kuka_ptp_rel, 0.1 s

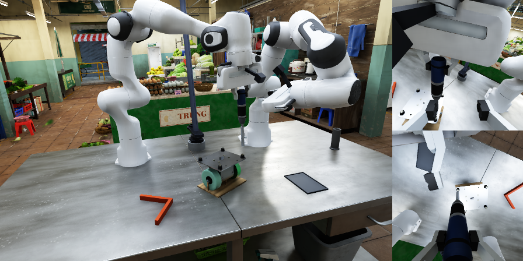R joints 23 3 24 110 0 65 27, 451 70 374, 1 5 -100, 34 -94 -5, 31. L joints -12 27 23 96 43 124 -121, 497 151 368, -86 -48 -14, -50 83 23, 56. Camera 1300 -319 541, -92 23 -31, 25 97 -5

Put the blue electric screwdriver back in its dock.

R: PTP_REL {A1 -1.03, A2 -2.12, A3 -1.09, A4 1.90, A5 3.64, A6 -1.13, A7 -5.76}
R: GRIP(0.0)
L: PTP_REL {A1 1.49, A2 2.07, A3 0.68, A4 -2.84, A5 1.03, A6 -0.93, A7 2.16}
